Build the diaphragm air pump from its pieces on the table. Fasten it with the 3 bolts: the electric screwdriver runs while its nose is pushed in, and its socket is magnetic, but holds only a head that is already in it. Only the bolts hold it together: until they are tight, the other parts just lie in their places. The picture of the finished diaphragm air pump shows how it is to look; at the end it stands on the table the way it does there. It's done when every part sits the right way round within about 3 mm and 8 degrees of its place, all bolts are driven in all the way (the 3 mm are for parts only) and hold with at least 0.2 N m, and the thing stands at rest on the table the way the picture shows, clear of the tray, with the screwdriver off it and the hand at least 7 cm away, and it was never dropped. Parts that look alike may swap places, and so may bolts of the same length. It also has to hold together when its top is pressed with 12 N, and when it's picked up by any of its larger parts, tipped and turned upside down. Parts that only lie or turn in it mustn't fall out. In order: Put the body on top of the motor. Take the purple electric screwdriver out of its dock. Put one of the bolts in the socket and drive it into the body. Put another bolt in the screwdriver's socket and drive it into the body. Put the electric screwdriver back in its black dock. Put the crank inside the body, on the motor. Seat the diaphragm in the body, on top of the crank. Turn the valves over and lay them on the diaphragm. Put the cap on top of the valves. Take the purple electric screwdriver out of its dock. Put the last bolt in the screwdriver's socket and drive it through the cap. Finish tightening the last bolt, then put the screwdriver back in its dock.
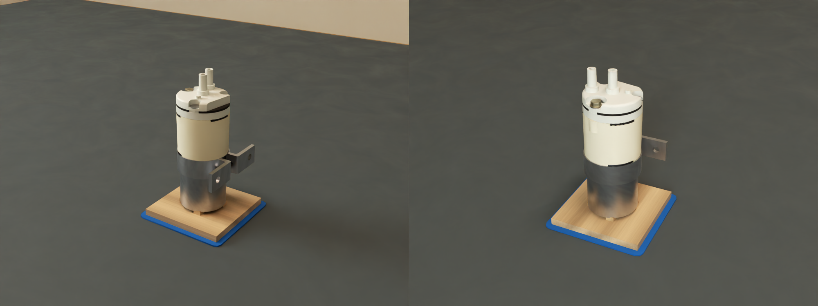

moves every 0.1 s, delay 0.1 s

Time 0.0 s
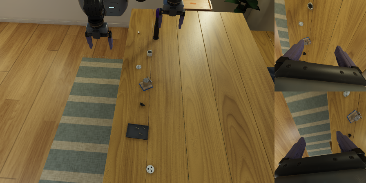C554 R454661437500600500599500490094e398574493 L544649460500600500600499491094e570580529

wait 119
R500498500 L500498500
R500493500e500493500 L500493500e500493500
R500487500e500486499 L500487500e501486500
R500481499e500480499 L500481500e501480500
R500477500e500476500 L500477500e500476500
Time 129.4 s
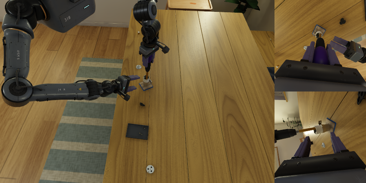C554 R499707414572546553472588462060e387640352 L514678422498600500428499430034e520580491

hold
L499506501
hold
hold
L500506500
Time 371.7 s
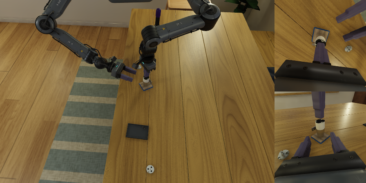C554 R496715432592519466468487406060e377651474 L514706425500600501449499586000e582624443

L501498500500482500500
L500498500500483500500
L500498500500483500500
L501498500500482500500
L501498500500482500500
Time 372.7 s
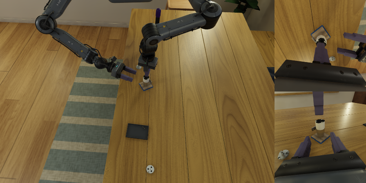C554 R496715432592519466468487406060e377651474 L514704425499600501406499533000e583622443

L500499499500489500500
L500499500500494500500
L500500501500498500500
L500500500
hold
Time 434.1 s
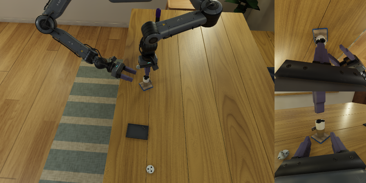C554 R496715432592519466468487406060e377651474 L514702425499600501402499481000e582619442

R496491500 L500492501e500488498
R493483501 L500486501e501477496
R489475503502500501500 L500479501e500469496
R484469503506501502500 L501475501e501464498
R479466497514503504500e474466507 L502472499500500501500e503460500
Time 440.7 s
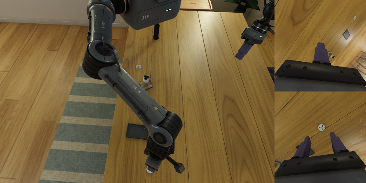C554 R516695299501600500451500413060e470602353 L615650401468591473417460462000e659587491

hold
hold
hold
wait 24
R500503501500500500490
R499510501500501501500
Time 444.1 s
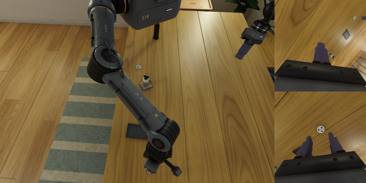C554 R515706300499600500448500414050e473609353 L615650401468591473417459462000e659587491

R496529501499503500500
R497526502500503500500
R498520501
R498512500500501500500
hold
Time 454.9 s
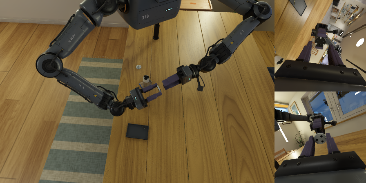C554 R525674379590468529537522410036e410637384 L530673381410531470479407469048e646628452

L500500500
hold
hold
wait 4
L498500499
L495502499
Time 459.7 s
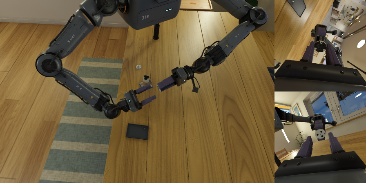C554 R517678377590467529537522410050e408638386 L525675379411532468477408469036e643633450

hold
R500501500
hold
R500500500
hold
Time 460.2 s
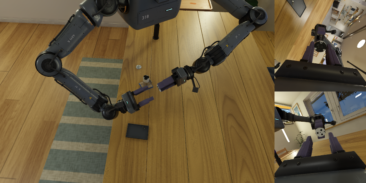C554 R515678376590467529538522410050e408638386 L525675379411532468477408469036e643633450

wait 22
B497500497
B489498488
B476496475
B463495462
B453495451
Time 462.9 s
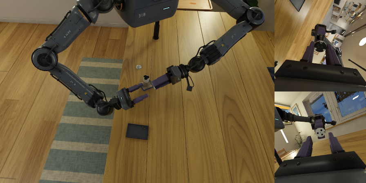C554 R506678382591467525533521408050e402638395 L516675385409532473476408470036e639633450

B445495443
B440494438
B439494437
B441494438
B446494443
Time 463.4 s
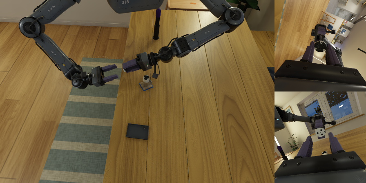C554 R469678415594467503511522403050e372638448 L480675415406532494470408477036e615633450

B454495452
B464496463
B477497475
B490499488
hold
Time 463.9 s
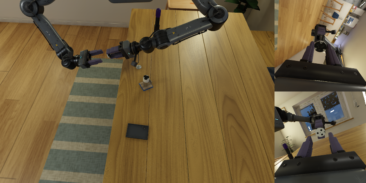C554 R450679440594467489496522402050e358638493 L461675439406532508467408481036e598633454

hold
hold
hold
hold
hold
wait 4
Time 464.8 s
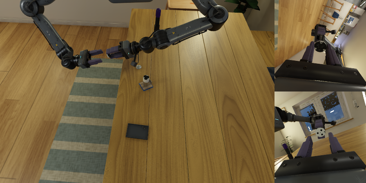C554 R451678440594467489496522402050e358638494 L461675438406532508467408481036e598633454

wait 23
R500500500500500500510 L501500500
R503502498503498501500 L505502499495502496500
R508504496506496503500 L511505498490504492500
R514506494510493505500 L519506495484507488500
R518509493514491507500 L526507493479511484500
R519510491515491508500 L529508492478513481500
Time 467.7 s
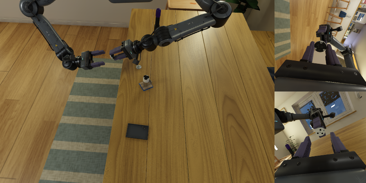C554 R455681438596473493503533406060e358638491 L467677437412547508453412502036e599627452

R519510491515492508500 L529509492479514481500
R519511491516492509500 L528510492480516481500
R520511492516492509500 L528511492481517481500e490464490
R519510491515493509500 L528511493483519481500
R519511491516494510500 L529510494485520481500
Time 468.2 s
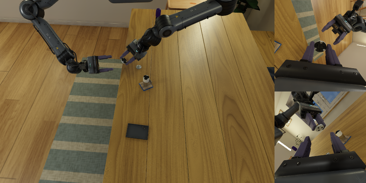C554 R466686433599488503509561421060e362637482 L484683432436577506435442550036e598608447

R518510490516494510500 L529509494486520481500
R517509491515494510500 L530509493487521480500
R518509492515495511500 L530509492489523480500
R517510491516496511500 L530508492491523481500
R517510490516496511500 L530507494492523481500
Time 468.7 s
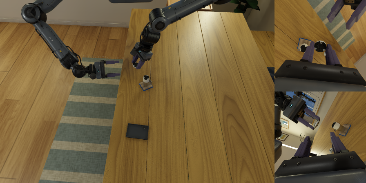C554 R476692427599505512503583444060e368637472 L500688428470595504450481584036e588592443

R517510490515497512500 L529507494494523481500
R517509490515498512500 L524511495496520483500
R517509490515498512500 L517516497498515487500e475494494
R518509491515498512500 L510523499499508493500
R518509491514499512500 L504527498
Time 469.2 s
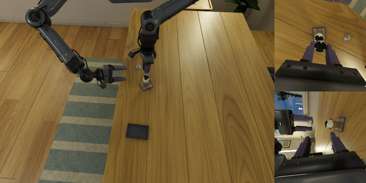C554 R486697422595521522486595471060e376637461 L513694426501600501481499598036e574584440

R515508493512499511500 L501525500
R510506496509500508500 L500517499500500500500
R505503498504500504500 L500509499
hold
hold
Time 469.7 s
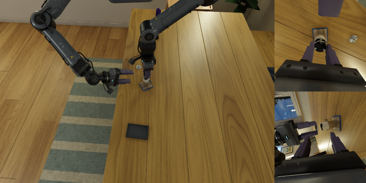C554 R492701419591530527472595487060e385636454 L514704425502600501482499598036e571591438

R500500499
hold
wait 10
L500502500
L500506500
L499507500
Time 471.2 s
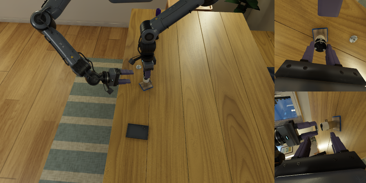C554 R492701419591530527472595487060e385636454 L514704425501600501481499598036e571591438

L499504500
L500501500
hold
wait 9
R500501500 L500501500
R500504500 L500504500
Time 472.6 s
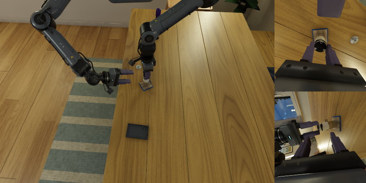C554 R492701419591530527472595487060e385636454 L514706425501600501481499598036e571593438

R500506501 L500506500e503508500
R500505501 L500505500
R500502500
hold
hold
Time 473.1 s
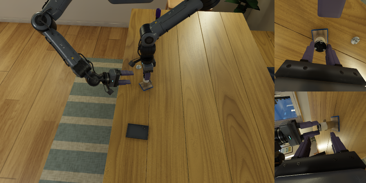C554 R492703419591530527472595487060e385638454 L514708425501600501482499598036e571595438

hold
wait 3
B500499502
hold
hold
B500502498
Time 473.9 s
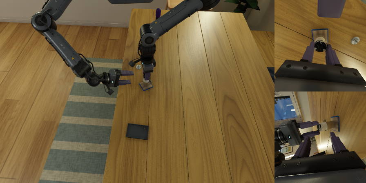C554 R492703419591530527472595486060e385638453 L514708425501600501481499598036e571595438

B500502497
hold
L499500500500500501500
hold
hold
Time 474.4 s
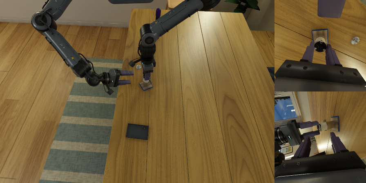C554 R492703419591530527472595487060e385638454 L513708425501600501482499598036e571595438

hold
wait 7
B500499502
hold
hold
hold
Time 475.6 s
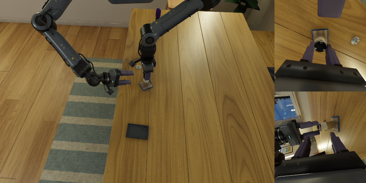C554 R492703419591530527472595486060e385638453 L514708425501600501481499598036e572595438

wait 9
R500502500 L500502500
R500503500 L500503500
R500503500 L500503500
hold
hold
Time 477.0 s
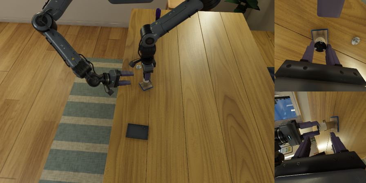C554 R492704419591530527472595486060e386638453 L514709425501600501481499598036e572596438

hold
hold
L500501500500500500514
L500501500500500500508
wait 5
L500495500
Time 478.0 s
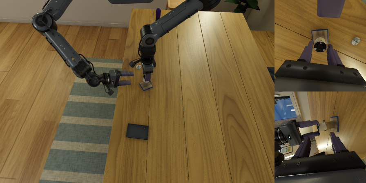C554 R492704419591530527472595486060e386638453 L514709425501600501481499598044e572596438

L500489500
L500485500
L500485500
L500488500
hold
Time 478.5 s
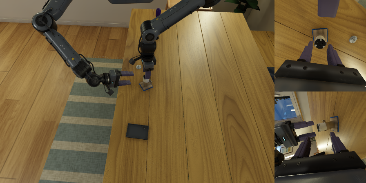C554 R492704419591530527472595486060e386638453 L514704425500600501481499598044e573592439

hold
hold
Le508515500
hold
hold
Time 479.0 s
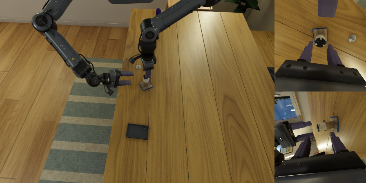C554 R492704419591530527472595486060e386638453 L513702425501600501482499598044e575594439

hold
hold
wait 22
L500500500500500500504
L500500500500503500500
L500501500500507500500
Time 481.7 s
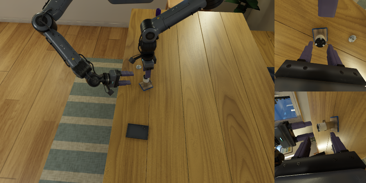C554 R492704419591530527472595486060e386638453 L514702425501600501481499598044e575595439

L500501500500511500500
L500501500500515500500
L500501500500517500500
L500502500500517500500
L500502500500517501500
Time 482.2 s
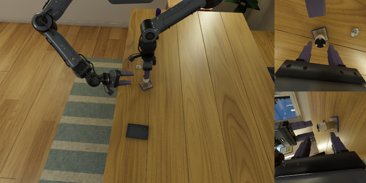C554 R492704419591530527472595486060e386638453 L514703425501600501504499600048e574594439

L500502500500517501500
L500501500500517500500
L499501500500517500500
L500502500500517500500
L501502500500517500500
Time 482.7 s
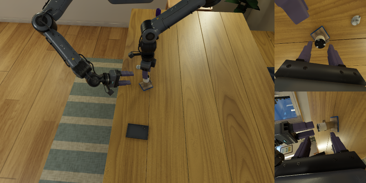C554 R492704419591530527472595486060e386638453 L513704425500600501537499593048e573593439

L500502500500517500500
L499502500500517500500
L500501500499517500500
L500501499499517501500
L500502500500516501500
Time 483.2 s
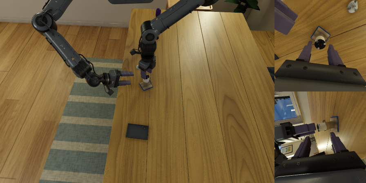C554 R492704419591530527472595486060e386638453 L514705425501600500565500576048e572591439

L501503500500515500500
L500505500500512500500
L499507500500507500500
L500510500500503500500
L500511500
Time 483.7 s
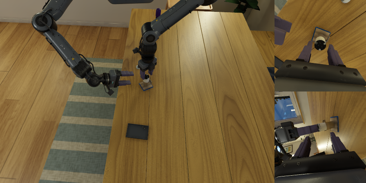C554 R492704419591530527472595486060e386638453 L514707425500600500582500558048e571591438

L500509500
L500507500
L500504500
hold
hold
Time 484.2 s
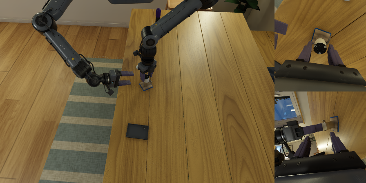C554 R492704419591530527472595486060e386638453 L514712425500600500582500557048e570594438

hold
L500500500500500500497e515523501
hold
hold
hold
L500500500500500500497
